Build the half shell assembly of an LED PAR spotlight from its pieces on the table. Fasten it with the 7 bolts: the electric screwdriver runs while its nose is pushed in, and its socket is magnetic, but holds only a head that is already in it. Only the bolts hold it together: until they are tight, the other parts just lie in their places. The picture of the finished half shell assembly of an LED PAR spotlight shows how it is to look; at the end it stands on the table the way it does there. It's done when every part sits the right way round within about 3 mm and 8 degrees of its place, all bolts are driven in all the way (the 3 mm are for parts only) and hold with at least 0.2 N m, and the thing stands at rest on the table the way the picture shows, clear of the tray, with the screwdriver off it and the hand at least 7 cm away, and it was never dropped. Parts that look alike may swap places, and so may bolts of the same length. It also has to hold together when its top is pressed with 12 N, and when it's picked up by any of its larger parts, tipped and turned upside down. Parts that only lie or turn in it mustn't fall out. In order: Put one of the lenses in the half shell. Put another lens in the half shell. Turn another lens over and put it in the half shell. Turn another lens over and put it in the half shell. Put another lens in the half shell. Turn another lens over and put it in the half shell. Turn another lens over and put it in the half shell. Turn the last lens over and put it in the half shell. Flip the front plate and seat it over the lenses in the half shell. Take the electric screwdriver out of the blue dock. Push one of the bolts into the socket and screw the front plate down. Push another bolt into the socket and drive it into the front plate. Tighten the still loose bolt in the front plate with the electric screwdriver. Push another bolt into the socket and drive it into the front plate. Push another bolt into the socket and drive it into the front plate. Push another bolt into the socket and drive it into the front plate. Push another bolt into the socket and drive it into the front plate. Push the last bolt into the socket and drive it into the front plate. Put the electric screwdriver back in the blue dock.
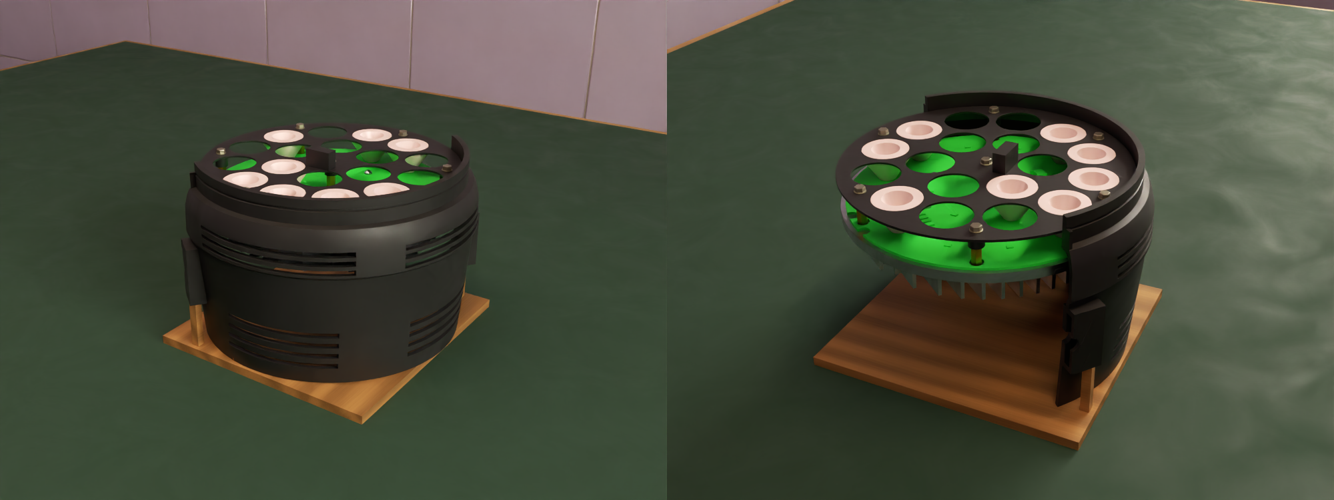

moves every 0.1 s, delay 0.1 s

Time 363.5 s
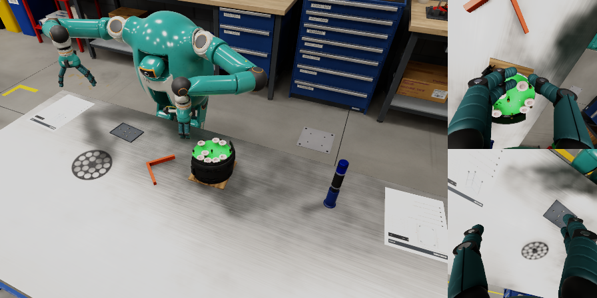C542 R327685578500600500600500510126t500425645i512574647m488574646e291644641 L460702505499599511510490599017t500518645i512483646m488483646e530652526

hold
hold
hold
hold
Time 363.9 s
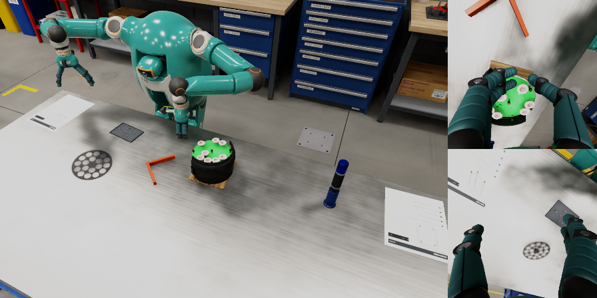C542 R326685578500600500600500510126t500425645i512574647m488574646e289644640 L459702505499599510510490599017t500518645i512483646m488483646e529652526

hold
hold
hold
hold
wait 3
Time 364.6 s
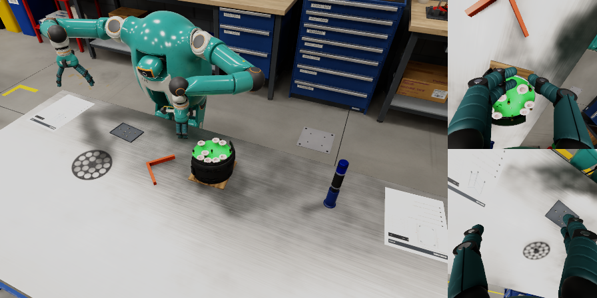C542 R325685578500600500600500510126t500425645i512574647m488574646e289644640 L459702505499599510510490599017t500518645i512483646m488483646e529652526

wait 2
R501501498t500502501i500499501m500498501 L500498500
R502504493t500505502i500496502m500496502e500498493 L500494500
R505508485500499500500t500511504i500491503m500491503 L501488502499500500500
R509513475500498500500t500520505i500485504m500485504e501512471 L503480507498500500500
R512519466500497500500t500518504i500486503m500486503e503516461 L505474513496500500500
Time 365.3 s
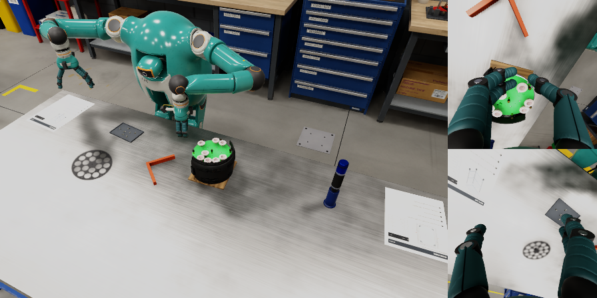C542 R327687573500600500599500511118t500433648i512568649m488568649e289646633 L459698506499600509510491599017t500518645i512483646m488483646e530650526

R514523458500497500500t500521503i500484503m500484503e506512456 L507471519494500499500
R515526454500497500500t500510500i500492501m500492501 L507474522495500499500
R515524453499497500500t500511499i500491500m500491500 L506479518496500500500
R515526453499496500500t500503498i500496499m500496499 L504489512497500500500
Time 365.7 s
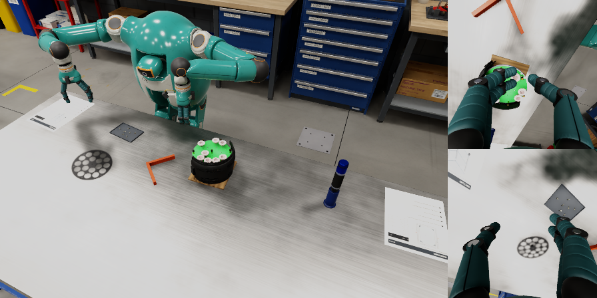C542 R333697555500600501599499515081t500454652i512552652m488552652e293654613 L462687514500600501510499599017t500518645i512483646m488483646e534641530

R516525452499496500500t500509497i500491498m500491498 L502495505
R516525452499497500500t500505496i500494497m500494497
R516525452499497500500t500512495i500489497m500489497
R515525453499497501500t500514494i500480494m500481494 L500500500
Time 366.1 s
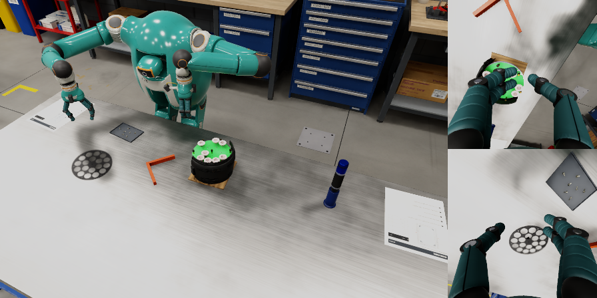C542 R340708535501600501598499520062t500463648i512542650m488542649e303661595 L463685516500600499510501599017t500518645i512483646m488483646e535640531

R515526453499497500500t500525491i500475493m500475493
R515526453498497500500t500520494i500480495m500480495
R514524457498497500500t500518494i500483496m500483496
R512519464499497500500t500508499i500490499m500490499
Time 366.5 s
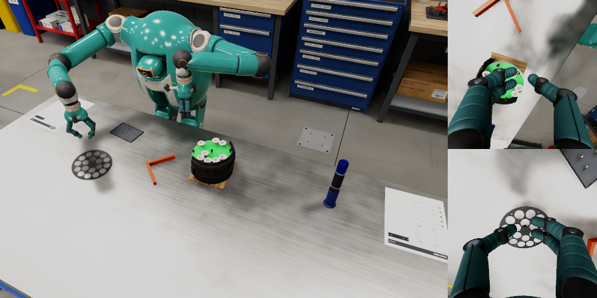C542 R347719515500600501597500525012t500488640i512517643m488517643e317665580 L463685516500600499510501599017t500518645i512483646m488483646e535640531

R508513475499498500500t500505500i500493500m500493500
R504509485t500486508i500509505m500509505
R501504493t500485507
Ri500509503
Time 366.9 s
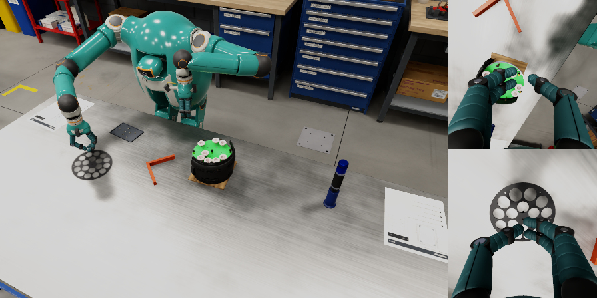C542 R350725505500600500596500527010t500487643i512514645m488514645e324666575 L463685516500600499510501599017t500518645i512483646m488483646e535640531

Rm500503501
hold
hold
hold
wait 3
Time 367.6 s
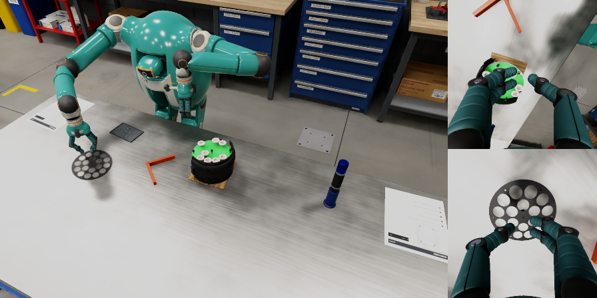C542 R350724505500600500596500527024t500479646i512520647m488520647e324666575 L463685516500600500510500599017t500518645i512483646m488483646e535640531

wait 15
R497502501500502497500
R493506503501506494500
R485510505501513489500
R478513505501519484500
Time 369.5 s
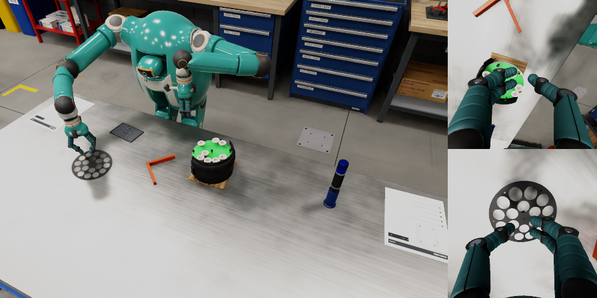C542 R347727506509600500598491517024t500479646i512520647m488520647e321668578 L463685516500600500510500599017t500518645i512483646m488483646e535640531

R471514505500523481500
R468514505499526480500e481513524
R471513505499523483500
R477513504499518487500
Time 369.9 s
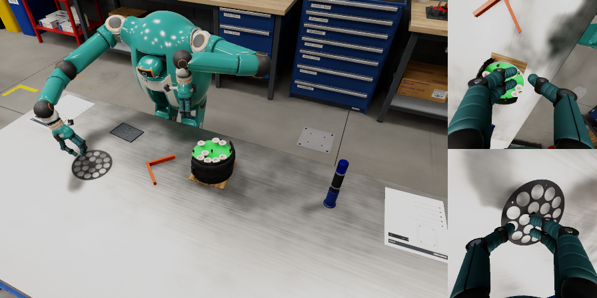C542 R336732508533594493593467487024t500479646i512520647m488520647e316673585 L463685516500600500510500599017t500518645i512483646m488483646e535640531

R486511501499511492500
R493508500500505497500
R499505500500502499500
hold
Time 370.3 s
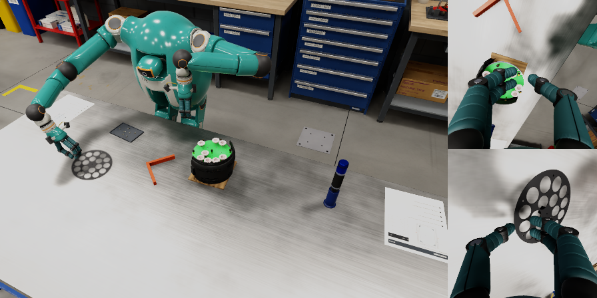C542 R331736508541590488587457474024t500479646i512520647m488520647e314677589 L463685516500600499510501599017t500518645i512483646m488483646e535640531

hold
hold
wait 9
R500502500
R501506500
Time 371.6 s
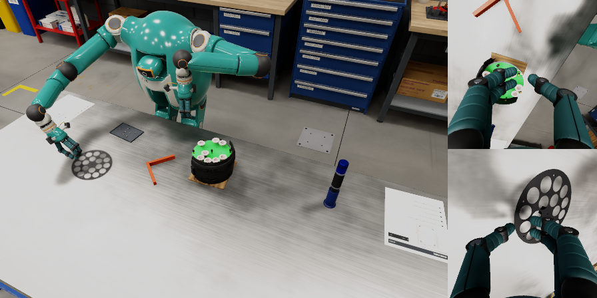C542 R331736508541590488587457474024t500479646i512520647m488520647e314677590 L463685516500600500510500599017t500518645i512483646m488483646e535640531

R501509500i500499500
R500510500
R500510500t500503499i500498499m500498499
R501508500t500506498i500496499m500495499
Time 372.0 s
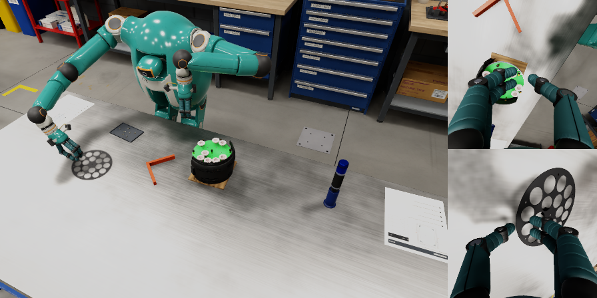C542 R332740508541590488587457474023t500479646i512519647m488520647e315678589 L463685516500600500510500599017t500518645i512483646m488483646e535640531

R502506499t500509497i500494498m500493498
R502503499t500509497i500493498m500493498
R502502499t500505499m500496499
R502501499t500504499i500496499m500497499
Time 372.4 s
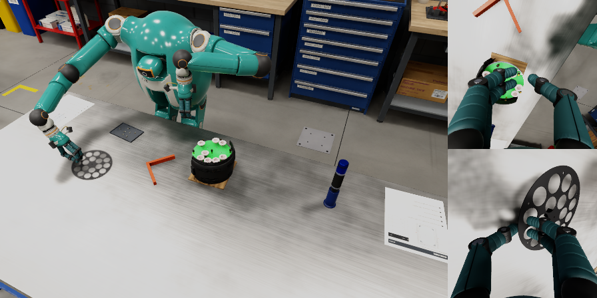C542 R332742508541590488587457474008t500488643i512513645m488513645e316679589 L463685516500600500510500599017t500518645i512483646m488483646e535640531

R503501499t500503499m500497499
Rt500505498i500496499m500496499
R502501499
R502502499t500504499
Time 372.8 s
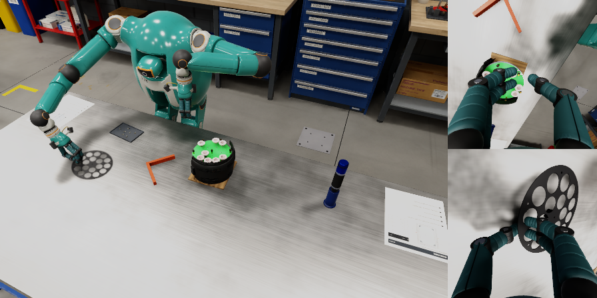C542 R333742507541590488587457474002t500490642i512510644m488510644e316679588 L463685516500600499510500599017t500518645i512483646m488483646e535640531

Ri500497500m500497500
R501500500t500503500
Ri500497500m500497500
Rt500504499
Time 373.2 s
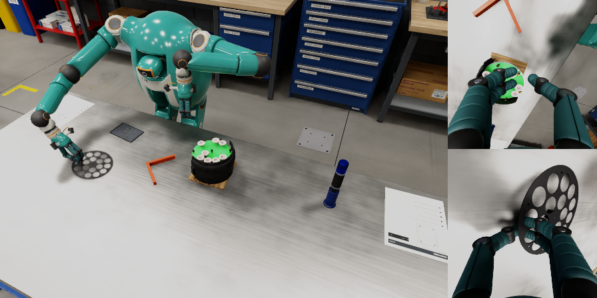C542 R334743507541590488587457474000t500493642i512507644m488507644e316680588 L463685516500600499510501599017t500518645i512483646m488483646e535640531

R500499500t500504499i500497499m500497499
R500498500m500497499
Ri500497499m500496499
R500498500t500503499
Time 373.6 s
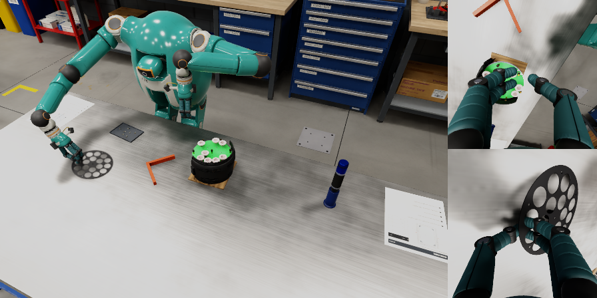C542 R334742507541590488587457474000t500495642i512506644m488506644e316680588 L463685516500600499510500599017t500518645i512483646m488483646e535640531

hold
R500499500500500501500
Rt500503499i500497499
hold
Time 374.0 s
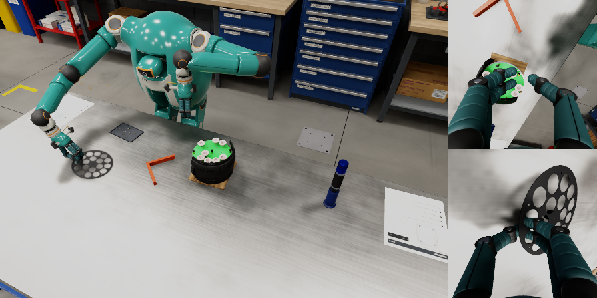C542 R334742507540591488587458474000t500496643i512505644m488505645e316679588 L463685516500600500510500599017t500518645i512483646m488483646e535640531

Rm500497499
Rt500504499
Rm500496499
hold
Ri500496499
Rt500504498
hold
Ri500496499m500496498
hold
R500498500
R501495500t500505498
R502489499
R504483499
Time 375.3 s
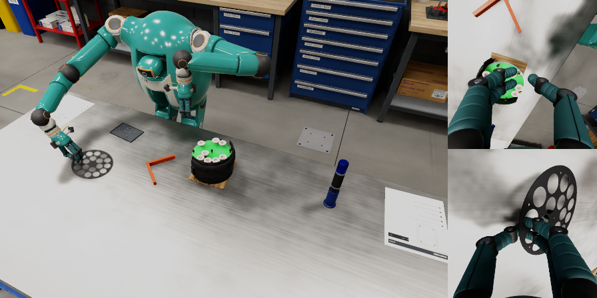C542 R334741507540591488587458474000t500496643i512505645m488505645e316679589 L463685516500600500510500599017t500518645i512483646m488483646e535640531

R506478498i500496498m500495498
R509475497501500502500
R512473496501500504500
R514474495502500506500
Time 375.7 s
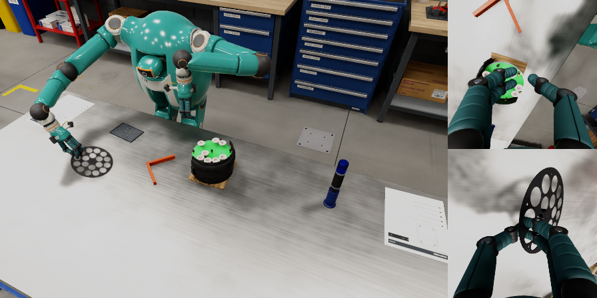C542 R337731506538592488588460474000t500496643i512505645m488505645e314675588 L463685516500600500510500599017t500518645i512483646m488483646e535640531

R516476495503499507500
R518476495503500508500
R520478494503500509500m500496499
R521480494503500509500
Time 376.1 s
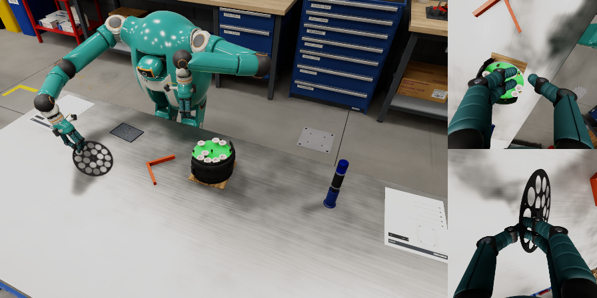C542 R343722505529595491591469473000t500496643i512504645m488504645e316670584 L463685516500600500510500599017t500518645i512483646m488483646e535640531

R522481493503500509500
R524483493503500509500i500497499m500495498e516483480
R526485492503500509500
R527487492503500509500
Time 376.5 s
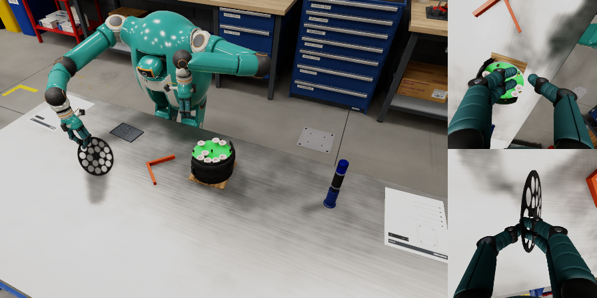C542 R354713502514599496595485471000t500497643i512503644m488504645e324662574 L463685516500600500510500599017t500518645i512483646m488483646e535640531

R525487492503500509500
R521486493502500508500i500496499
R516483495501500505500
R510481497501499503500t500505498
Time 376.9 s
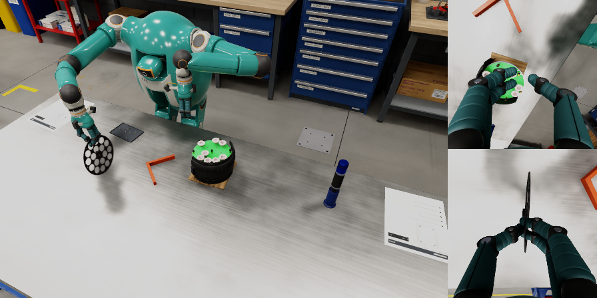C542 R363707499502600499596498471000t500497642i512504645m488503644e333657567 L463685516500600500510500599017t500518645i512483646m488483646e535640531

R505481498
R502485500
R501491500
R500496500m500496499
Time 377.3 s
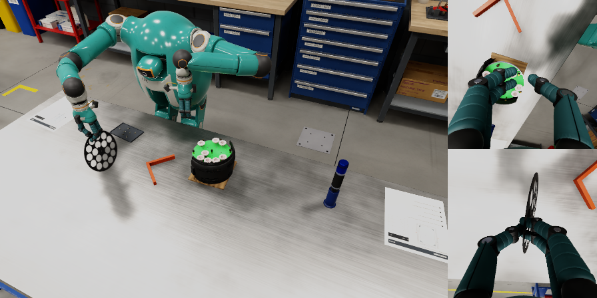C542 R365701498500600500596500472000t500498642i512503645m488502644e335653565 L463685516500600499510500599017t500518645i512483646m488483646e535640531

hold
Ri500495498
Rt500505498
hold
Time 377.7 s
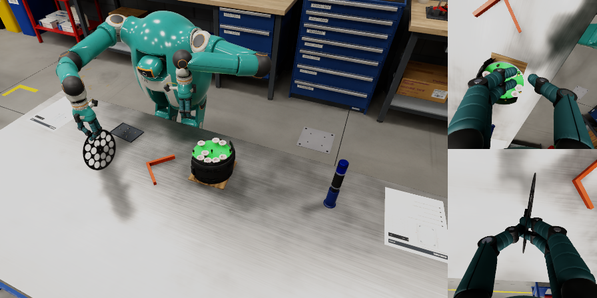C542 R365700498500600500596500472000t500498642i512503645m488501645e335653565 L463685516500600500510500599017t500518645i512483646m488483646e535640531

hold
hold
Rt500505498
Ri500494498
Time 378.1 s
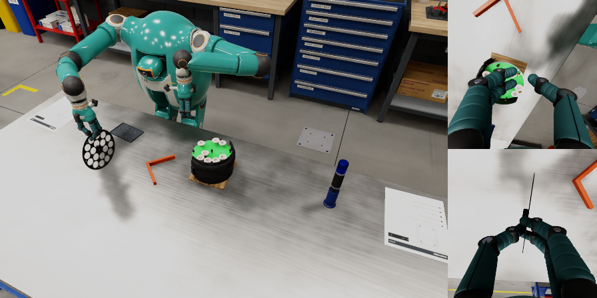C542 R365700498500600500596500472000t500499643i512503645m488502645e335653565 L463685516500600500510500599017t500518645i512483646m488483646e535640531

Lt500505502i500495502m500495502
Lt500520506i500480505m500480505
Rt500506497m500496498 Lt500539505i500462504m500462504
Lt500547499i500457499m500457499
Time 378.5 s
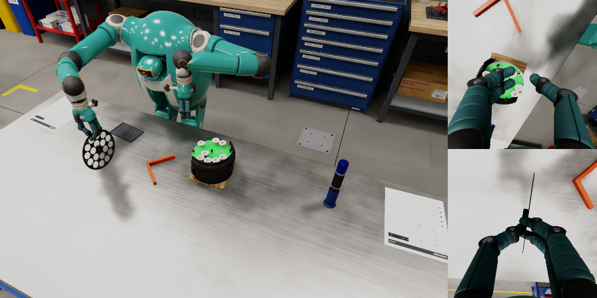C542 R365700498500600500596500472000t500499643i512503645m488502645e335653565 L463685516500600499510500599043t500531650i512471650m488471650e535640531

Lt500537494i500463495m500463495
Li500477495m500477495
Lt500509497
hold
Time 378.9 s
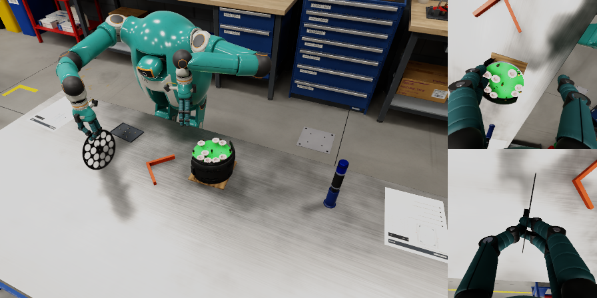C542 R365700498500600500596500472000t500499643i512503646m488501645e335653565 L463685516500600500510500599126t500573646i512428647m488428647e535640531

Lt500501500
hold
hold
R500499501500501500500 L499500500t500499500i500501500m500501500
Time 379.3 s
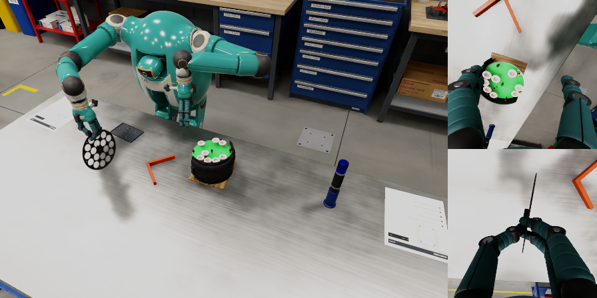C542 R365700498500600500596500472000t500499643i512503646m488501645e335653565 L463685516500600500510500599126t500575646i512426647m488426647e535640531

R499497502500504500500 L494500502501496503500t500495501i500503501m500503501
R498495504500507500500 L488500504501492506500t500491503i500507502m500507502
R496491507500513500500 L478501508502485510500t500483505i500514504m500514504
R494487510500519500500 L468502511504480514500t500482504i500515504m500515504
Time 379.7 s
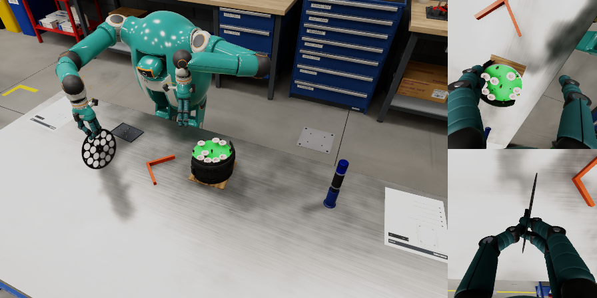C542 R365699499500600500594500467000t500499643i512503646m488501645e334653566 L460685517496600500505500600124t500571647i512429647m488429647e534640531

R492484512500523500500e485492507 L461502513506475517500t500479503i500516503m500517503
R492484514500524500500e483486509 L457502515508473519500t500486500i500511501m500511501
R492482514500525500500e483483509 L455502515511472519500t500489499i500509500m500509500
R492481514500526500500m500497499e484481510 L454502515513472519500t500493498i500506499m500506499
